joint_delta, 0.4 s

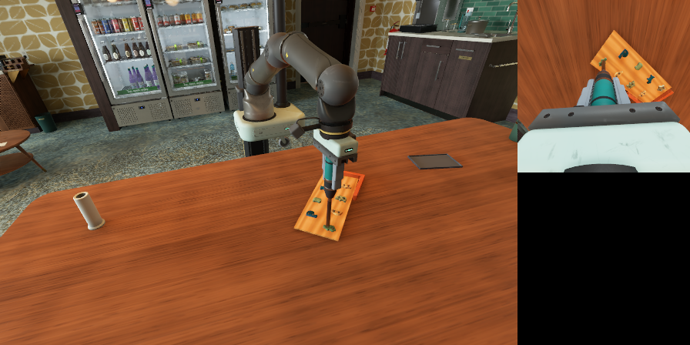R joints -3 60 -4 41 5 79 -93, 748 21 169, 0 3 -100, -100 -6 0, 33. Torso joints 472. Base. Camera 1218 -241 522, -84 15 -53, 22 97 -8

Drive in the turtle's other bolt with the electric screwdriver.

R505503504497500503485490
